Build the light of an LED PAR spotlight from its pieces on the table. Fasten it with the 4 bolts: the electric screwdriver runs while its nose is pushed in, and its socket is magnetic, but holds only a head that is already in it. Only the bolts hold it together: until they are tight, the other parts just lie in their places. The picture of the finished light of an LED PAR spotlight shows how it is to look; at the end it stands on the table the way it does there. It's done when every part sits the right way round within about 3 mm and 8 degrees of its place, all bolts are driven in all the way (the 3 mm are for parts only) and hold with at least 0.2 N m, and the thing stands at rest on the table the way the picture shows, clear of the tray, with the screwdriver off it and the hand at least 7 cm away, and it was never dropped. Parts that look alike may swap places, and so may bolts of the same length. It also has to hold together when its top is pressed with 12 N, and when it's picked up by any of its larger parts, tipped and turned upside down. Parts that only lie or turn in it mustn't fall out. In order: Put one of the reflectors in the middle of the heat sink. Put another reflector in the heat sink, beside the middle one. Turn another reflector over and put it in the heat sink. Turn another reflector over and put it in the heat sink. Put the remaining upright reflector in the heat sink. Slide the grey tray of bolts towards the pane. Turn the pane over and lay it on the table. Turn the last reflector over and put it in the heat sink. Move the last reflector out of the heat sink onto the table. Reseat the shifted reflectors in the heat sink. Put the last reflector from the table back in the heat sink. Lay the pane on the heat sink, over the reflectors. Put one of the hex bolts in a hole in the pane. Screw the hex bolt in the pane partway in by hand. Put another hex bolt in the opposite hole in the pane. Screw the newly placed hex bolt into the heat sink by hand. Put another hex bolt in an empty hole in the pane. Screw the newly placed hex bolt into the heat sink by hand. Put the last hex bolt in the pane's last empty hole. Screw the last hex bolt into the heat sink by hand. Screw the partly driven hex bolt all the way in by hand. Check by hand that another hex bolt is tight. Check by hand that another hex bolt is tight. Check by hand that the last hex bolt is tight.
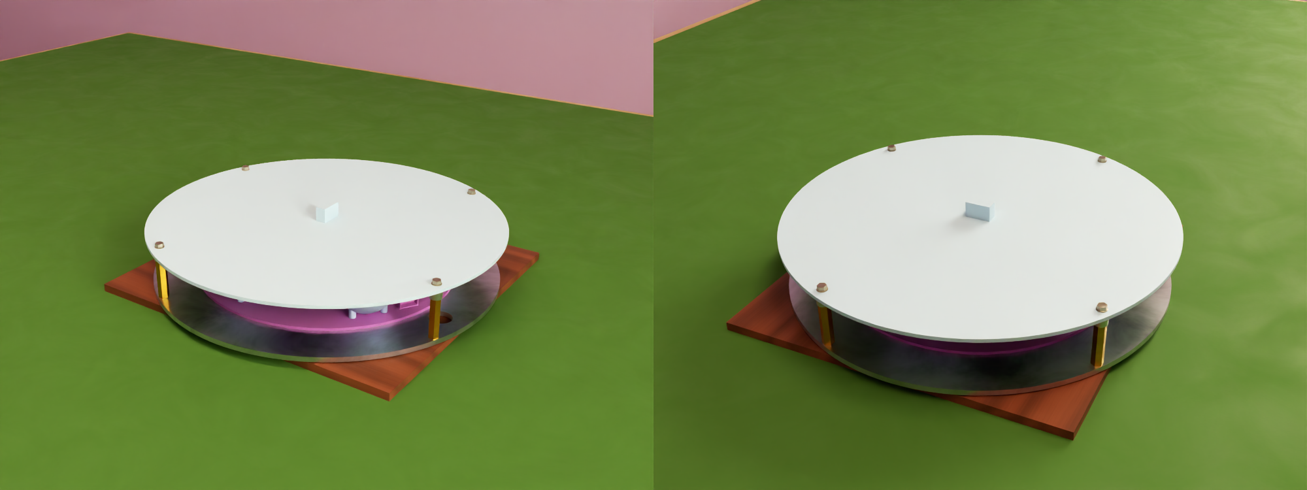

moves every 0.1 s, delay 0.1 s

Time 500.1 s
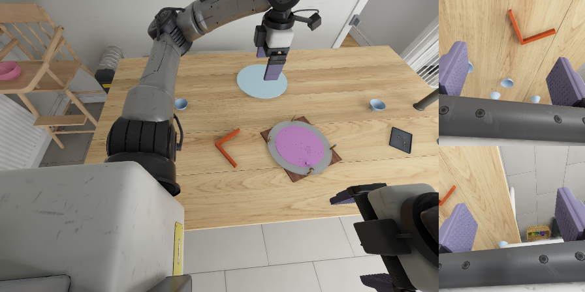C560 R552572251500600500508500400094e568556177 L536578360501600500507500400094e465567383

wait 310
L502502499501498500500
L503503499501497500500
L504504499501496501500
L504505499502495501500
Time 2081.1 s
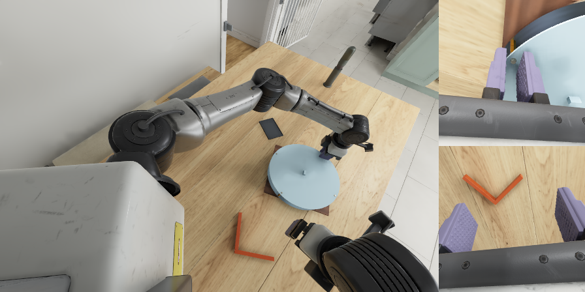C560 R550605246513598512570500428094e568577164 L611658328502600499477500403016e534590350

L500501500500446500500
L500500500500446500500
L500500500500446500500
L500500500500446500500e500500500
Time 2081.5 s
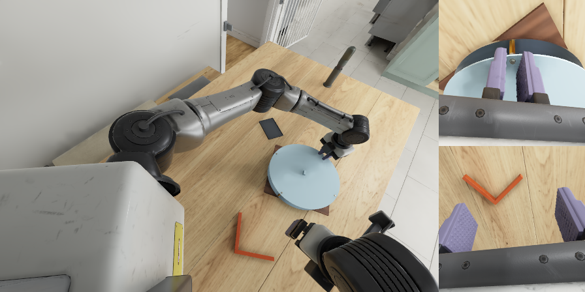C560 R550605246513598512570500428094e568577164 L611658328501600501551500414016e534591350

L500500500500446500500
L500500501500446500500
L500501500499446500500
L500500500500446500500e500501500
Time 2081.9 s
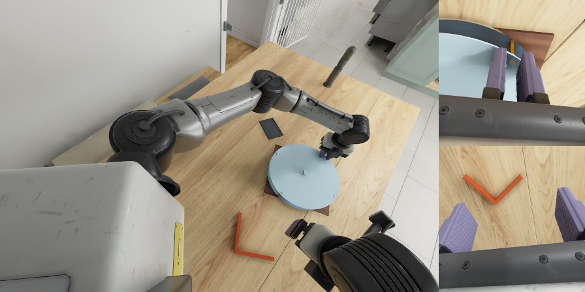C560 R550605246513598512570500428094e568577165 L611658329500600501597500474016e534592350

L500499500500446500500
L500499500500446500500
L500500500500447500500
L500501500500461500500e500500500
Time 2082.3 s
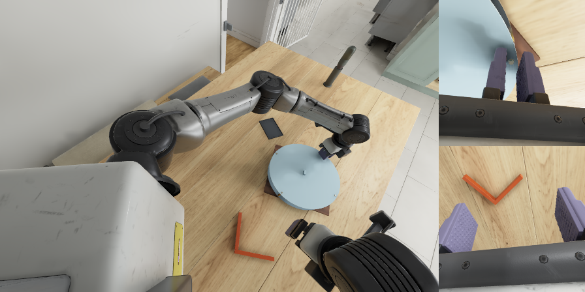C560 R550605246513598512570500428094e568577165 L610657329499600501587500549016e534593350

L500501500500482500500
hold
L500500500500500500500
hold
hold
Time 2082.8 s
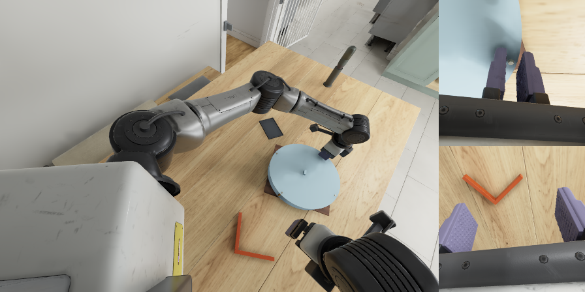C560 R550604246513598512570500428094e568577165 L610657329499600500578500562016e534592350

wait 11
L500500499
L500501499500500500484
L500502499
hold
hold
hold
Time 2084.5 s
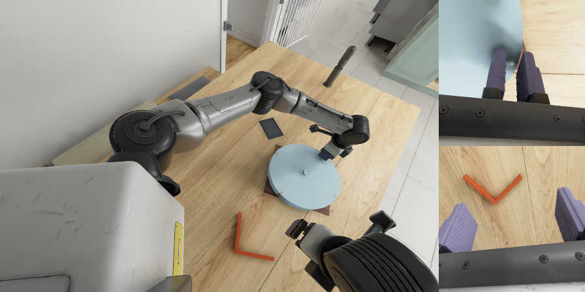C560 R550604246513598512570500428094e568577165 L610658328499600500578500562009e534592349

hold
hold
L500501500
L499503500
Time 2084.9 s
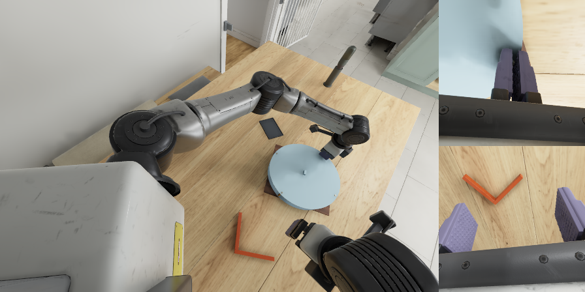C560 R550604246513598512570500428094e568577165 L610658328499600500578500562005e534592349

L499506499
L498508499
L497510499
L497510499
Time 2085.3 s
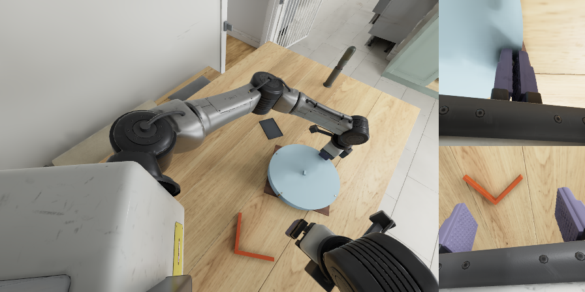C560 R550605246513598512570500428094e568577164 L610658328500600500578500562005e534593349

L497511499
hold
hold
hold
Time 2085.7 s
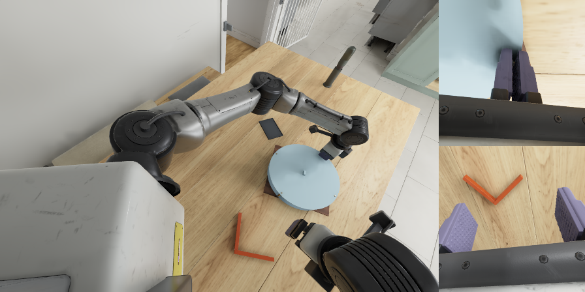C560 R550605246513598512570500428094e568577164 L610658328500600500578500562005e534593349

hold
hold
hold
hold
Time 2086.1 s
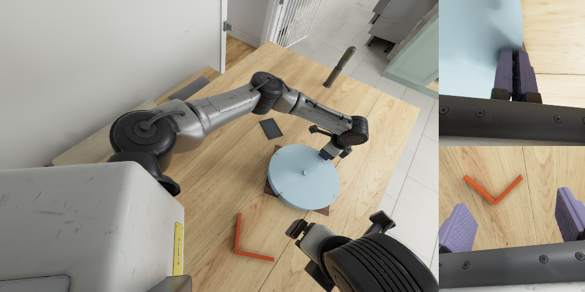C560 R550605246513598512570500428094e568577164 L610658328500600500578500562005e534593349

hold
hold
hold
L497512499
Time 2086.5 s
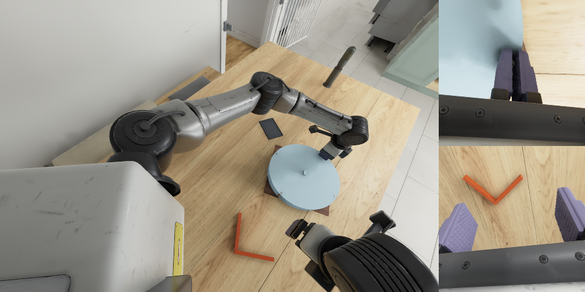C560 R550604246513598512570500428094e568577164 L610658328500600500578500562005e534593349

L496515499
L495518499
L494522499
L494524498500508500500
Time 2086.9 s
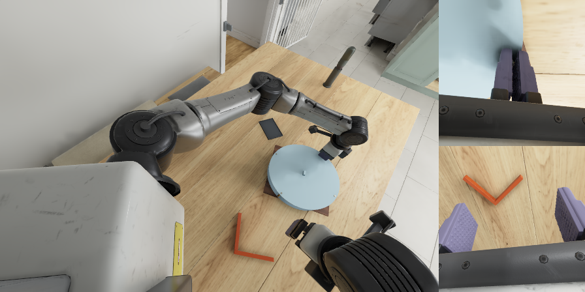C560 R550605246513598512570500428094e568577164 L610659328500600500578500562005e533593349

L494524498501528501500
L494524498501546501500
L494524498501555501500e501505496
L494524499501556501500
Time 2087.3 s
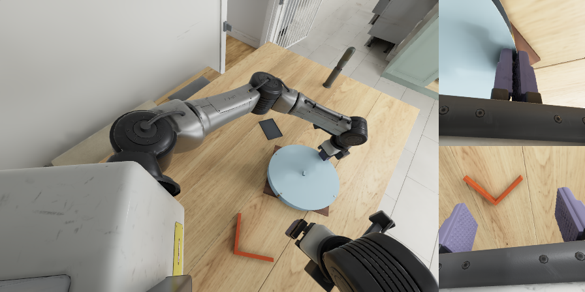C560 R550605246513598512570500428094e568577164 L610659328501600501599499513005e533593350

L494525499501556501500
L494525499501556501500
L494525499501557501500e501506496
L495523499501549501500
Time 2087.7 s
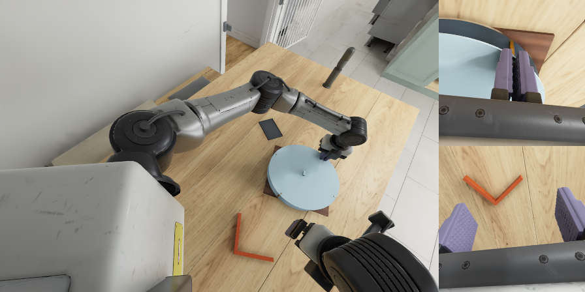C560 R550605246513598512570500428094e568577164 L611659328502600501580499440005e533592350

L496517499500529501500
L497510499
L499503500
L500499500
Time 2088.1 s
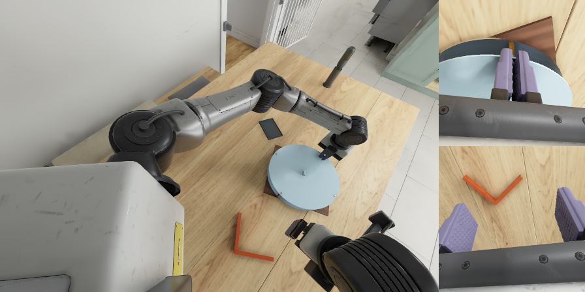C560 R550605246513598512570500428094e568577164 L611659328502600500562499422005e534591350

L500498500500500501500
L500497500500500501515
L500497500500500501511
hold
